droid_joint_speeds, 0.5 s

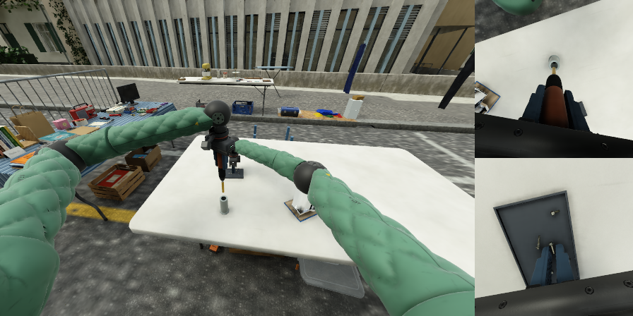R joints 75 -3 -88 44 -103 81 -50, 964 158 15, 0 0 -100, 99 13 0, 9. L joints 82 46 -73 121 -90 102 -136, 651 153 297, 1 0 -100, 50 87 0, 30. Torso joints 662. Base. Camera 154 17 679, 82 12 -56, 14 -99 0

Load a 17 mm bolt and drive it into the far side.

[0.00, 0.00, 0.00, 0.00, 0.00, 0.00, 0.00, 1.00, 0.00, 0.00, 0.00, 0.00, 0.00, 0.00, 0.00, 1.00, 0.000, 0.000, 0.000, 0.000]
